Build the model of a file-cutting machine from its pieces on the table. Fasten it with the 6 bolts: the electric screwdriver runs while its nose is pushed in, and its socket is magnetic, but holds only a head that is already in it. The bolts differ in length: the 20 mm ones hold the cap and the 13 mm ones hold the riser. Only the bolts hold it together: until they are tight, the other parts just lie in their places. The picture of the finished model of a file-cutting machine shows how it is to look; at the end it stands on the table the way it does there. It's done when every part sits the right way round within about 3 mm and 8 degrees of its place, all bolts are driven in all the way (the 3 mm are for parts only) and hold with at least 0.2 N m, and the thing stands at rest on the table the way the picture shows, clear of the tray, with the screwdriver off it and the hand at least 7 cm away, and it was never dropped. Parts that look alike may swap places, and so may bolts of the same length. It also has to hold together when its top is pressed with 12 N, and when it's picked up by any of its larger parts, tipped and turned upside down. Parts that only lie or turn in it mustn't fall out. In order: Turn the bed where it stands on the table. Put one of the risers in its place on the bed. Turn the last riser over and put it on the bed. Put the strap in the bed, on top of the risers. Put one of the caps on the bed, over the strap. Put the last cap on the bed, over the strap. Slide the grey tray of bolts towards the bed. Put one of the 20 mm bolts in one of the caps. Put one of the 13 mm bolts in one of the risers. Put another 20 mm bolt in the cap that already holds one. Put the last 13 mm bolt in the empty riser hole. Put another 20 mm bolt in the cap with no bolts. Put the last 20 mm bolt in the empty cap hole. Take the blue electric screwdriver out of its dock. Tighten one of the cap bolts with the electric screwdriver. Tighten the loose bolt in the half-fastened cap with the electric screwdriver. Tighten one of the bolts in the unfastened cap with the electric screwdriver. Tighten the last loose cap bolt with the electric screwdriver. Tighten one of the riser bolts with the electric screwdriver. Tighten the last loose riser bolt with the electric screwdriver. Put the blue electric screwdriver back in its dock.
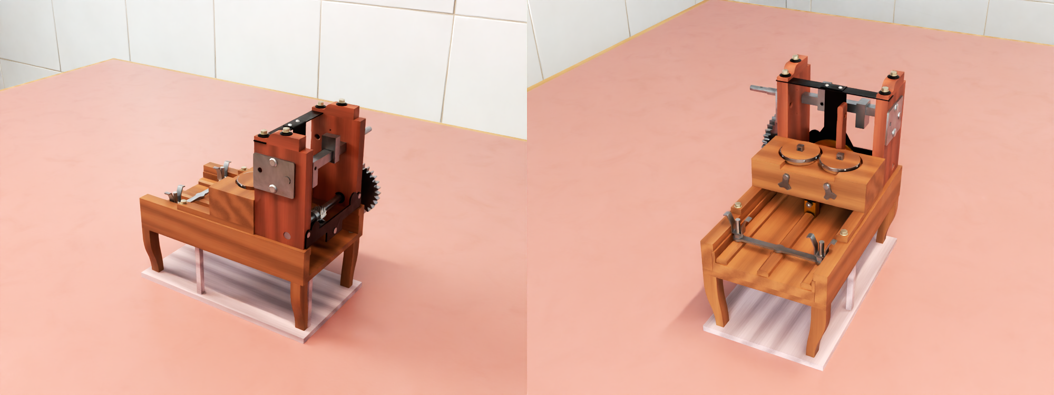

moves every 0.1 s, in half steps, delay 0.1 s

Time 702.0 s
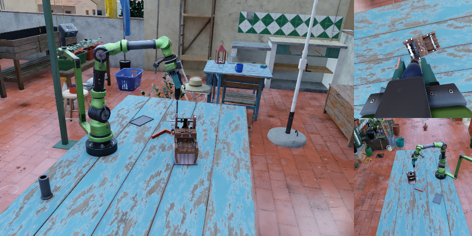C524 R507614604536593493482500402039e410573596

hold
hold
hold
hold
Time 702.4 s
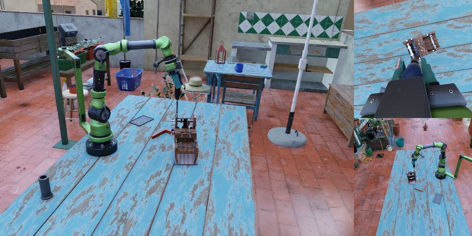C524 R507614604536593493482500402039e410573596

hold
hold
hold
hold
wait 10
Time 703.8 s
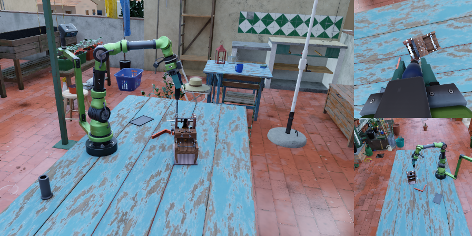C524 R507614604536593493482500402039e410573596

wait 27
R500506500
R500510500
hold
R501508502
R501510502
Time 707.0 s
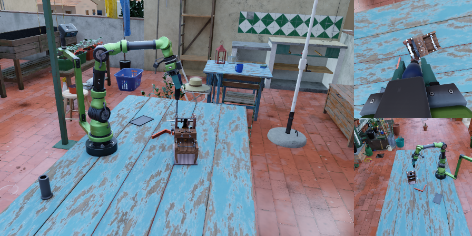C524 R507614604536593493482500402039e410573596

hold
R500510500
hold
hold
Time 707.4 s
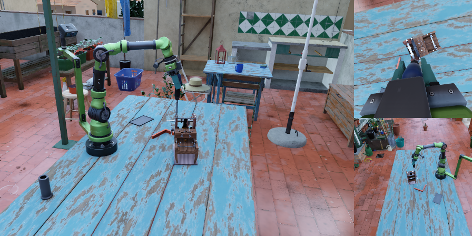C524 R507614604536593493482500402039e410573596

hold
hold
R503510501
hold
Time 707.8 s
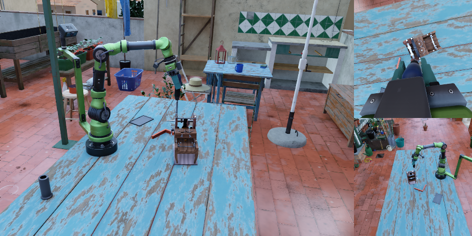C524 R506614604536593493482500402039e410573595

hold
R500510500
hold
hold
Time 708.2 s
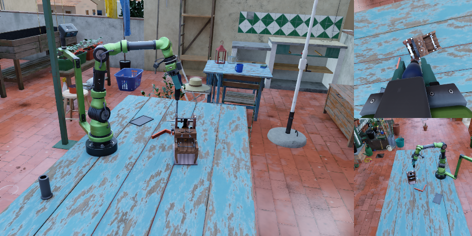C524 R507615604536593493482500402039e410573596

hold
hold
R501512502
hold
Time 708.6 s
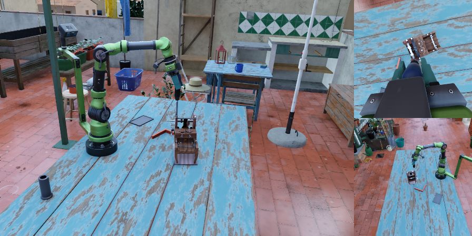C524 R507615604536593493482500402039e410573596

R500510500
hold
hold
R503510501
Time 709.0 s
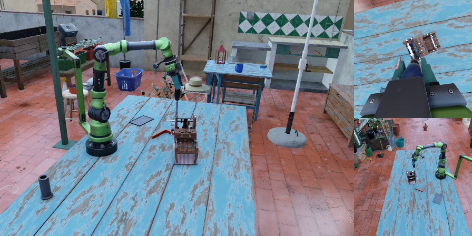C524 R506615604536593493482500402039e410573595

hold
hold
R500510500
hold
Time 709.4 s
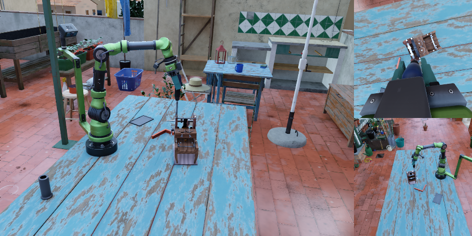C524 R507615604536593493482500402039e410573596

R500512500
hold
hold
hold
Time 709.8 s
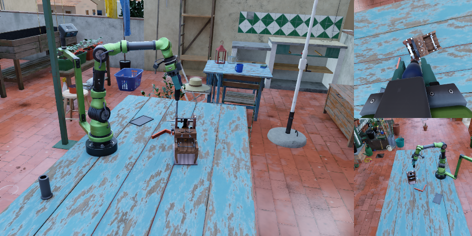C524 R507615604536593493482500402039e410573595

hold
hold
hold
hold
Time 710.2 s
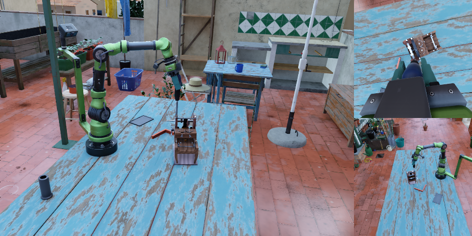C524 R507615604536593493482500402039e410573595

hold
R501512502
hold
hold
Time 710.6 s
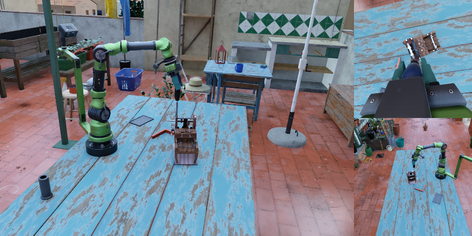C524 R507615604536593493482500402039e410573595

hold
hold
hold
hold
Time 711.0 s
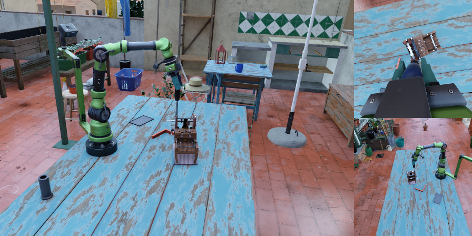C524 R507615604536593493482500402039e410573595

hold
R502512499
hold
hold
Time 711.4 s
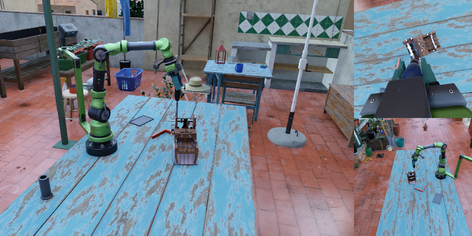C524 R507616604536593493482500402039e410573596

hold
R500512500
hold
hold
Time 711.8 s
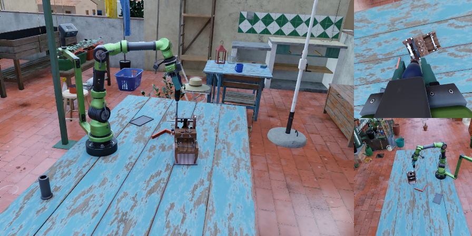C524 R507616604536593493482500402039e410573595

hold
hold
hold
hold
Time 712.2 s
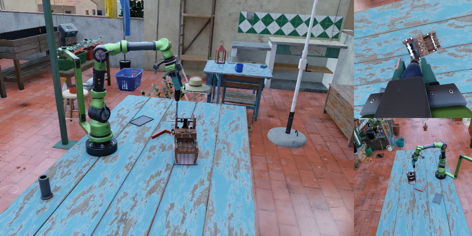C524 R507616604536593493482500402039e410573595

hold
hold
hold
hold
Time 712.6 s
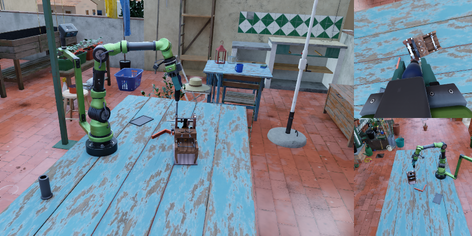C524 R507616604536593493482500402039e410573595

hold
hold
hold
R501512502
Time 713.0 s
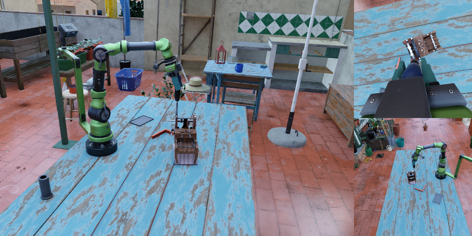C524 R507616604536593493482500402039e410573595

hold
hold
hold
hold
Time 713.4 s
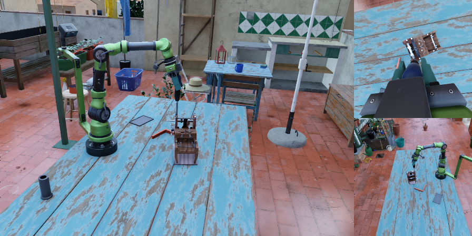C524 R507616604536593493482500402039e410573595

hold
hold
hold
hold
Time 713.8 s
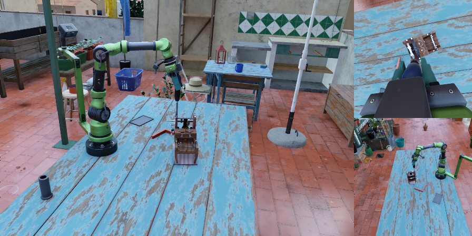C524 R507616604536593493482500402039e410573595

hold
hold
hold
hold
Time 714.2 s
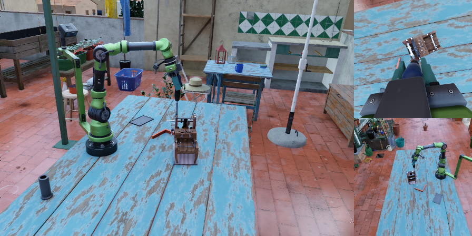C524 R507616604536593493482500402039e410573595

hold
hold
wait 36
R500502500
R500482500
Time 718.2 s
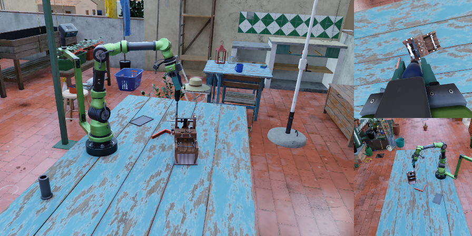C524 R507616604536593493482500402039e410573595

R501468491
R501466476
R502482469499500498500
R502502478
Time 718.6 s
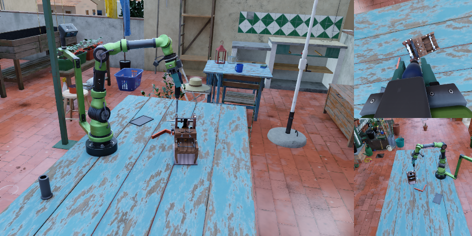C524 R507611602536593493482500402039e410573596

R500510489
R498506496
hold
hold
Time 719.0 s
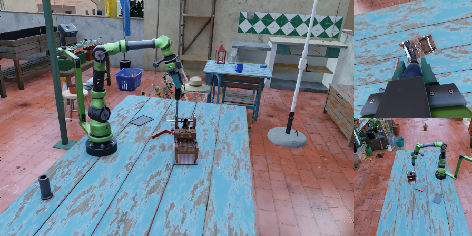C524 R507612598537593493482500402039e409573595

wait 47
R500502500
R500506500
R500508500
R501508502
